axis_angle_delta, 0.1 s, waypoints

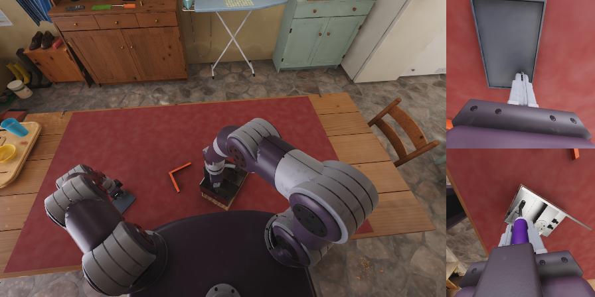R 343 -19 972, 0 1 -100, 100 4 0, 31. L 410 471 777, 4 -5 -100, 73 68 0, 2. Base. Camera 12 -6 1748, 53 -7 -84, -13 -99 0

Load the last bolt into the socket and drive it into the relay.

right position: -0.1 0.0 2.5; rotation: -0.04 0.05 -1.00 1.3; gripper: 2.1
left position: -0.2 -0.5 2.0; rotation: -0.28 0.09 0.96 9.5; gripper: 0.0
base: 0.0 0.0 0.0
